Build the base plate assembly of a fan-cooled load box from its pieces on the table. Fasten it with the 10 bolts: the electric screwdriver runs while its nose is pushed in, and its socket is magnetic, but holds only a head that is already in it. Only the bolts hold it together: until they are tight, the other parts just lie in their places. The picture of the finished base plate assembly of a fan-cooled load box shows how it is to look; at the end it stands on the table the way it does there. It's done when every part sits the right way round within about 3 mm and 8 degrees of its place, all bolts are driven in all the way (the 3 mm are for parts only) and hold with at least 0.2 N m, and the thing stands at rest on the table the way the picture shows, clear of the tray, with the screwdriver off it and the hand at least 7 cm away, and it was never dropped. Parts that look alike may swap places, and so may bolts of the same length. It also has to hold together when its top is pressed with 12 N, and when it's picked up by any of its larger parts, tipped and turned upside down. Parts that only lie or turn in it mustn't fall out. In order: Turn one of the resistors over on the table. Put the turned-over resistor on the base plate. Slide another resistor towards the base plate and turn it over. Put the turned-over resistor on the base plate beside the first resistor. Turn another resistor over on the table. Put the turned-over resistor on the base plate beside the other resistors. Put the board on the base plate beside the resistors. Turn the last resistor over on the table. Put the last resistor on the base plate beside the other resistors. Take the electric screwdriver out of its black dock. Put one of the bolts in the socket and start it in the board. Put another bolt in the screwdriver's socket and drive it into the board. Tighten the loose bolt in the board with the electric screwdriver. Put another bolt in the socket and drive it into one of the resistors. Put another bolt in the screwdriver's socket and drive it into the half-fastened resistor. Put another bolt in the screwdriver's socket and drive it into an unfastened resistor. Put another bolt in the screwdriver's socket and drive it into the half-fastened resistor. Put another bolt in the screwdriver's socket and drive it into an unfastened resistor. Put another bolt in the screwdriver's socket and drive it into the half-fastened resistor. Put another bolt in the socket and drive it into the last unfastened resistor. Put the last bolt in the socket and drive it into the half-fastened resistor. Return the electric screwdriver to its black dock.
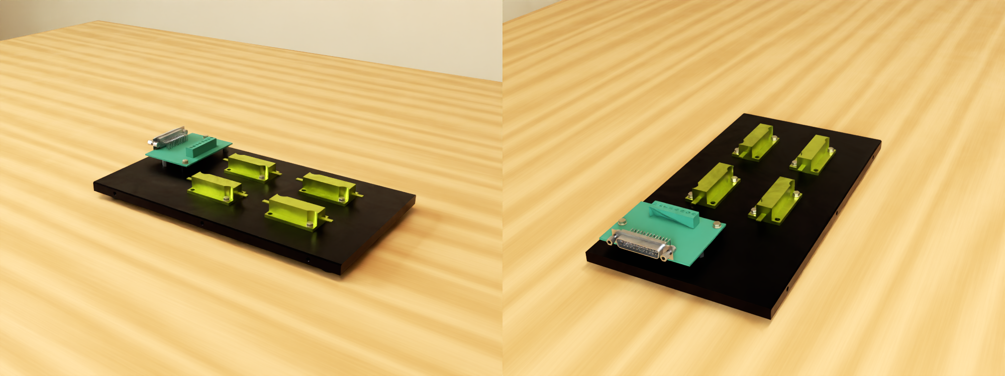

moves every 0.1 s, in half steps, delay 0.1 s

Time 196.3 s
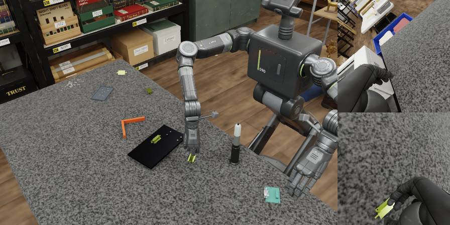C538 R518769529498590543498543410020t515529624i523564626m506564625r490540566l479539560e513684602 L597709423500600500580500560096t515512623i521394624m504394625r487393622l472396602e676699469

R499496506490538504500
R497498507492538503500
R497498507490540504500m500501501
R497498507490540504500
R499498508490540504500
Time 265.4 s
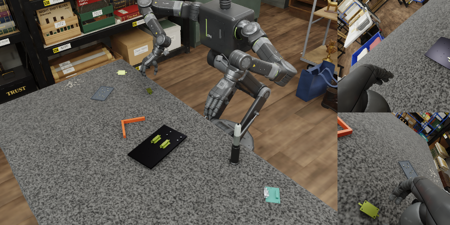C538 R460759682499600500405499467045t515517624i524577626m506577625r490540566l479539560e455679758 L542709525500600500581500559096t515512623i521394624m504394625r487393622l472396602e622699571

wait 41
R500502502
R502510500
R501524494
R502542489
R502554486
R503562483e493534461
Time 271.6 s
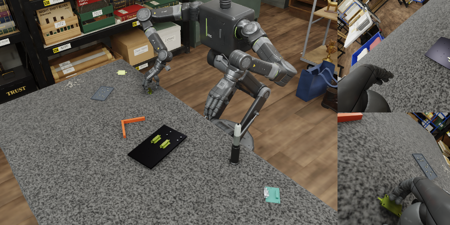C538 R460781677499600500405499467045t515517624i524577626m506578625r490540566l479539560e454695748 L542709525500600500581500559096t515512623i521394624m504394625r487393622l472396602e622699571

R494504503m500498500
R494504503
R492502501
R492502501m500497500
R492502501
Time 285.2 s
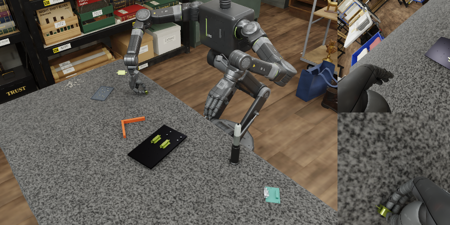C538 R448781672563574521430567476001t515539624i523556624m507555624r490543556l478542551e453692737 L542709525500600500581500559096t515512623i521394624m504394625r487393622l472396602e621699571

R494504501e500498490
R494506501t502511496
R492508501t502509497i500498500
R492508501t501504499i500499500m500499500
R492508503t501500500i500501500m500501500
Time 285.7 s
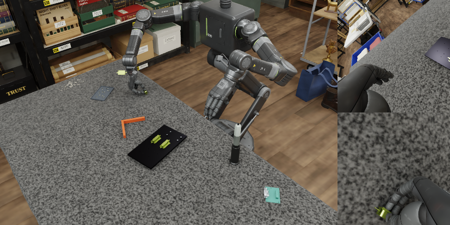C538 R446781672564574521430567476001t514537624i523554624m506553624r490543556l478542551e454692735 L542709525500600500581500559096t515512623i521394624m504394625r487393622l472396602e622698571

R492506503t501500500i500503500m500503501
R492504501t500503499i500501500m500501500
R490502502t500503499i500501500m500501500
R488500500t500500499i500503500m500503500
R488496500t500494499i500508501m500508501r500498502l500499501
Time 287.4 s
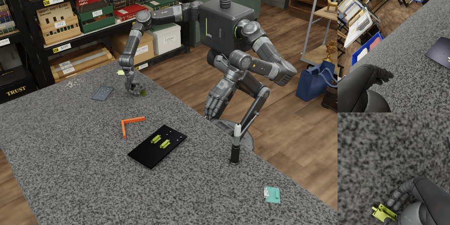C538 R442781670563575522430567476020t515529624i523564625m506564625r490541566l478539560e454693733 L542709525500600500581500559096t515512623i521394624m504394625r487393622l472396602e622698571

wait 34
R501492504
R503482504
R503462504500500502500
R505438505497500509500
R508434509495500517500
R509456515492500526500e499454543
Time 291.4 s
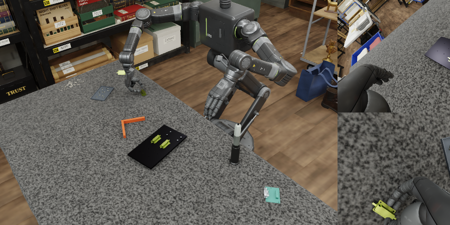C538 R442774671561576521428565475020t515529624i523564625m506564625r490541566l478539560e453689736 L542709525500600500581500559096t515512623i521394624m504394625r487393622l472396602e622698571

R511482516489500532500
R511494514488500537500
R511498514486500539500t500499500i501502500m500502500
R511498514486500537500
R513496516486500537500t500498500i500503500m500503500
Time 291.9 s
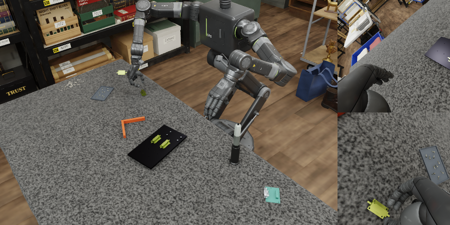C538 R443769673537592513413539471020t515529624i523564625m506564625r490541566l478539560e453681747 L542709525500600500581500559096t515512623i521394624m504394625r487393622l472396602e622699571

R515496516488500537500
R515498516488500537500t500496500i500504500m500503500
R513502514490500534500e502512514
R508510511490500526500m500503500 Le498502500
R503518508494500515500
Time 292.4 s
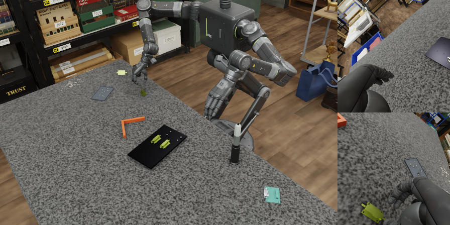C538 R445769677506600503406507468028t515525624i524569625m506568625r490541566l478539560e454682753 L542709525500600501581500559096t515512623i521394624m504394625r487393622l472396602e622698571

R501522506m500501500
R500510502
hold
R500500502
Re499494496
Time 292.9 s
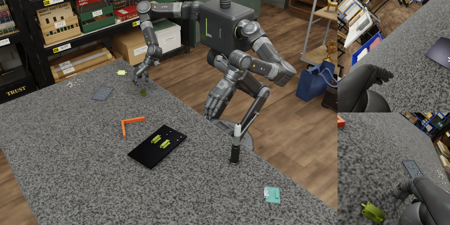C538 R446773677500600500405500468031t515524624i524570625m507570625r490541566l478539560e454686753 L542709525500600500581500559096t515512623i521394624m504394625r487393622l472396602e621699571

hold
hold
hold
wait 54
R502504498
R503514491
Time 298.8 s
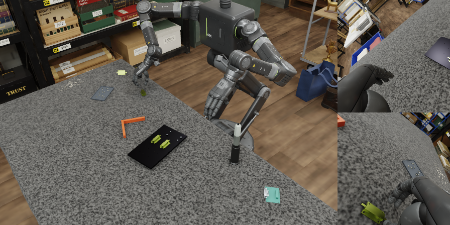C538 R446773677500600500405500468031t515524624i524570625m507570625r490541566l478539560e454685753 L542709525500600500581500559096t515512623i521394624m504394625r487393622l472396602e621699571

R504526485500502500500
R505536483
R504538487498502500500
R503536493
R502526502e498514486
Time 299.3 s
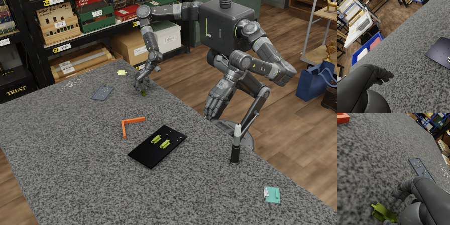C538 R446781673500600500405500469031t515524624i524570625m507570625r490541566l478539560e454690747 L542709525500600500581500559096t515512623i521394624m504394625r487393622l472396602e621699571

R501518504
hold
R500500502
Rm500499500
Rt500504500i500497500m500495500
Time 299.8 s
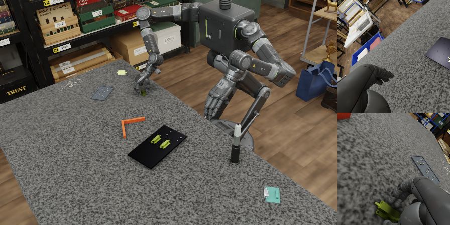C538 R447784673500600500405500469031t515524624i524570625m507570625r490541566l478539560e453692745 L542709525500600500581500559096t515512623i521394624m504394625r487393622l472396602e621700571

hold
Ri500497500m500495500
Rt500503500i500497500m500495500
Rt500503500i500497500m500495500
Ri500497501m500501500
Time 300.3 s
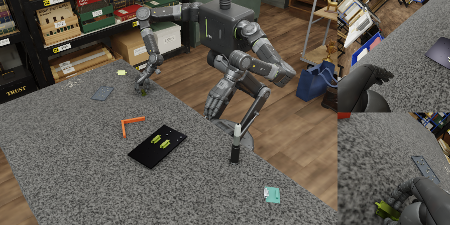C538 R447784673500600500405500469021t515528624i524566625m507564625r490541566l478539560e453692745 L542709525500600500581500559096t515512623i521394624m504394625r487393622l472396602e621700571

Rt500503501i500497501m500502500
Rt500503500i500496500
Rt500504500i500494500
Rt500506500i500494500
Rt501500500i500494500
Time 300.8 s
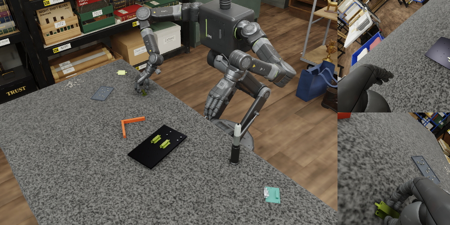C538 R447784673500600500405500469015t515532625i524560626m507565625r490541566l478539560e453692745 L542709525500600500581500559096t515512623i521394624m504394625r487393622l472396602e621700571

Rt500504499i499498499m500498499
Rt501508497i499496498m500496499r500500498l501500498
Rt501511496i498495497m499495498r500500497
Rt501509497l501500497
Rt502511497m500495499r500500497
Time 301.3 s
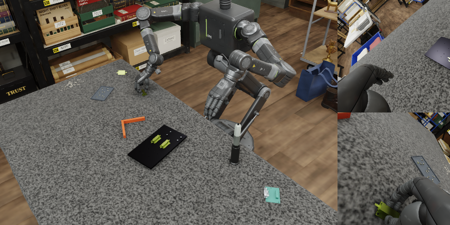C538 R447784673500600500405500469013t514533624i524560626m506563625r490541563l479539558e453692745 L542709525500600500581500559096t515512623i521394624m504394625r487393622l472396602e621700571

Rr500500497l501500497
Ri499494498
Rr500500497l500500498
Rl500500498
Rr500501497l500500498
Rl500501498
Rl500501498
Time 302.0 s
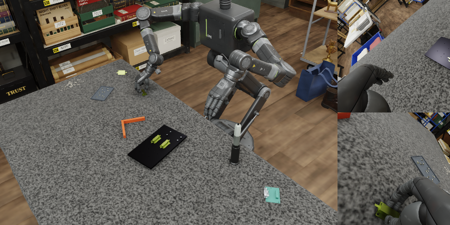C538 R447784673500600500405499469013t514533624i523559625m507563625r490541558l479540553e453692745 L542709525500600500581500559096t515512623i521394624m504394625r487393622l472396602e621700571

R500500502500500500500r499501499
Rr499501499l500501499
hold
Rr500501499l500501499
hold
Rr500501499
hold
R500488502
R500462500
R498436500i499494498
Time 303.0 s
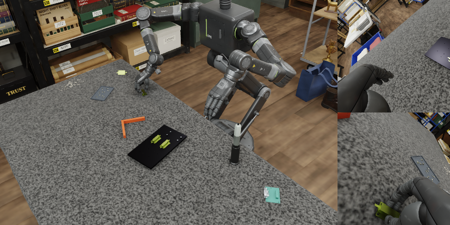C538 R447784673500600500405500469010t514535624i523559625m507561625r490543556l478542551e453692745 L542709525500600500581500559096t515512623i521394624m504394625r487393622l472396602e621700571

R499424504e502454522
R499430508
R501458506m499497499
hold
hold
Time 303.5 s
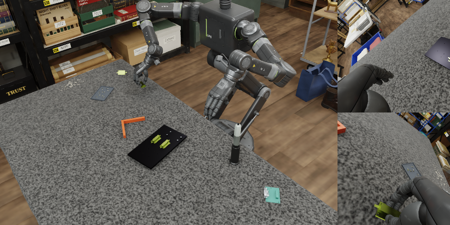C538 R447769674499600500405499469010t514535624i523559625m507561625r490543556l478542551e454683750 L542709525500600500581500559096t515512623i521394624m504394625r487393622l472396602e621700571

hold
hold
Rt501509498
hold
hold
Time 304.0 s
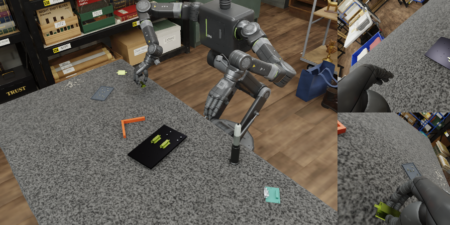C538 R447769674500600500405500469010t514535624i523559625m506561625r490543556l478542551e454683750 L542709525500600500581500559096t515512623i521394624m504394625r487393622l472396602e621700571

hold
Rt502509497 B500502500
B501506500
B502513500
B502519500
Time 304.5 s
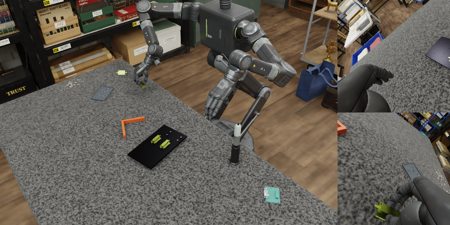C538 R447769673500600500405500469010t514535624i523559625m506561625r490543556l478542551e454683749 L543709525500600500581500559096t515512623i521394624m504394625r487393622l472396602e621700570

B503526500
B504531500
B505536500
Rt501509497 B505541500
B506546500
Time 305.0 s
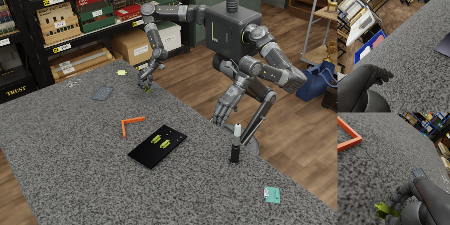C538 R455769659500600500405500469010t514535624i523559625m506561625r490543556l478542551e461683737 L551709510500600500581500559096t515512623i521394624m504394625r487393622l472396602e629700557

B506550500
B507554501
B507558501
B507560500
B508562500
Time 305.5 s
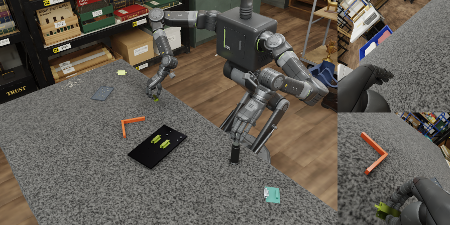C538 R470769633500600500405500469010t514535624i523558625m506561625r490543556l478542551e475683712 L565709485500600500581500559096t515512623i521394624m504394625r487393622l472396602e642700533

B508564500
Rm500498499 B508566500
B508567500
B508566501
Rm500497499 B508567501
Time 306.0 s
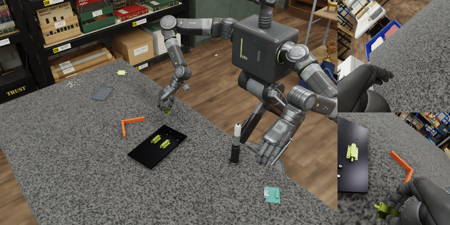C538 R487769602500600500405500469010t513535624i523559625m506562625r490543556l478542551e492683682 L583709454500600500581500559096t515512623i521394624m504394625r487393622l472396602e660700503

R500498502t502509498 B508564500
B508564500
B508561500
B508559500
B507555500
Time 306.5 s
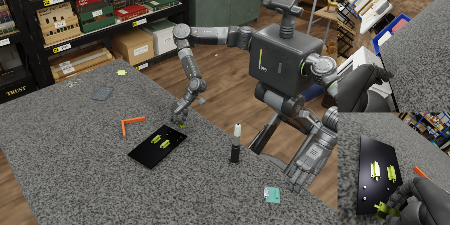C538 R504769572500600500405500469010t513535624i523559625m506562625r490543556l478542551e510683651 L600709424500600500580500559096t515512623i521394624m504394625r487393622l472396602e677700472

B506551500
Ri499494498 B506547500
B505543500
B505538500
B504532501
